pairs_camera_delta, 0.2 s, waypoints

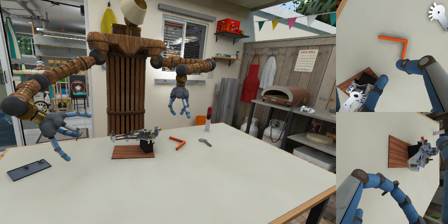R -451 121 843, 56 51 65, 80 -17 -57, 0, tips 0 -9 162, 119 0 176, 0 9 162, -118 0 176. L 69 4 1143, -7 96 27, 92 -4 39, 31, tips 0 25 179, 146 0 158, 0 -25 179, -146 0 158. Base. Camera 540, 7 -96 -27

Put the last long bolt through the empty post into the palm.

R: position x=+24 y=-9 z=+3 rotation rx=+6.7 ry=+4.0 rz=-1.2 grip=+1 thumb thumb_x=+0 thumb_y=+3 thumb_z=-2 index index_x=+1 index_y=+0 index_z=+0 middle middle_x=+0 middle_y=-5 middle_z=-3 | L: position x=+42 y=-8 z=+27 rotation rx=+0.4 ry=+1.0 rz=-0.3 thumb thumb_x=+0 thumb_y=+0 thumb_z=+0 index index_x=+0 index_y=+0 index_z=+0 middle middle_x=+0 middle_y=+0 middle_z=+0 ring ring_x=+0 ring_y=+0 ring_z=+0 | base forward=+0 left=+0 turn_left=+0.0
